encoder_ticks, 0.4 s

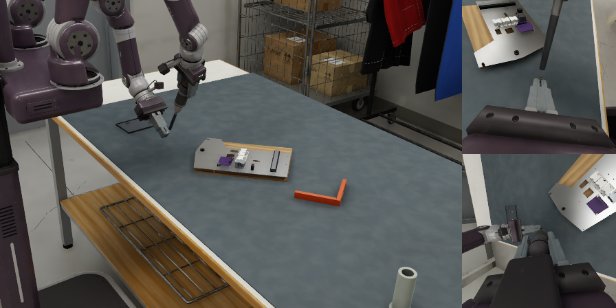R joints 5 9 55 91 66 33 -72, 432 -108 250, 19 48 -85, 19 -87 -45, 36. L joints -4 53 61 58 94 48 10, 410 0 65, 9 -75 -66, -99 -12 0, 2. Torso joints 815. Base. Camera -430 -1482 845, 54 71 -45, 80 -59 2
2102,2153,2676,3081,2803,2426,1223,36,2006,2655,2740,2708,3116,2592,2163,2,815,0,0,2048

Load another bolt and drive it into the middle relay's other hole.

2089,2154,2696,3071,2830,2417,1206,26,2006,2655,2741,2708,3116,2592,2163,0,815,0,0,2048
